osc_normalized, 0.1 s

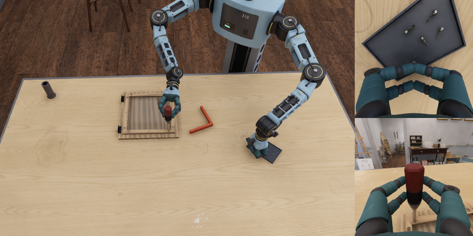R 676 -34 926, 88 46 -16, 46 -89 0, 25, tips 19 -20 131, 19 22 131, -19 22 131, -19 -20 130. L 526 377 768, 0 0 -100, 61 79 0, 0, tips 19 5 108, 19 -5 108, -19 -6 108, -19 6 108. Base. Camera 1314 446 1995, -49 -33 -81, -57 82 1

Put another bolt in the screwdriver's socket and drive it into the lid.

[0.000, 0.000, 0.000, 0.000, 0.000, 0.000, 0.81, 0.000, 0.000, 0.000, 0.000, 0.000, 0.000, 0.000, 0.000, 0.000, 0.000, 0.000, 0.000, 0.000, 0.001, 0.005, 0.000, 0.000, 0.000, 1.00, 0.000, -0.006, -0.006, 0.000, 0.007, -0.006, 0.000, 0.000, 0.000, 0.000, 0.000, 0.000, 0.000, 0.000, 0.000]
